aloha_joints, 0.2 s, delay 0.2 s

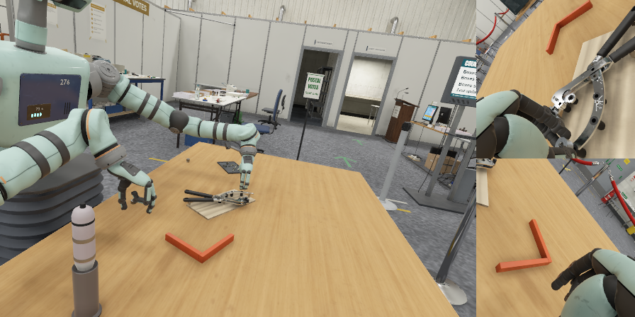R joints 51 48 -45 132 72 -115 102, 443 -118 123, -1 0 -100, 98 18 -1, 29, tips 13 11 105, 12 68 106, 5 36 62. L joints 57 40 -16 48 109 -97 -42, 622 305 49, 0 0 -100, -34 94 0, 9, tips 13 -29 105, 20 -49 106, 5 -51 105. Torso joints 205. Base. Camera 746 -626 449, -16 94 -30, 97 21 14
[0.999, 0.700, -0.284, 0.839, 1.901, -1.696, -0.736, 0.11, 0.013, -0.029, 0.105, 0.020, -0.049, 0.106, 0.005, -0.051, 0.105, 0.894, 0.842, -0.780, 2.311, 1.265, -2.013, 1.785, 0.36, 0.013, 0.011, 0.105, 0.012, 0.068, 0.106, 0.005, 0.036, 0.062, 0.205, 0.000, 0.000, 0.000]

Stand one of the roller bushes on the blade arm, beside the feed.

[0.989, 0.697, -0.285, 0.846, 1.892, -1.683, -0.738, 0.00, 0.014, -0.038, 0.102, 0.019, -0.045, 0.104, 0.005, -0.047, 0.104, 0.893, 0.842, -0.779, 2.311, 1.265, -2.013, 1.784, 0.36, 0.013, 0.011, 0.105, 0.012, 0.068, 0.106, 0.005, 0.037, 0.062, 0.205, 0.000, 0.000, 0.000]
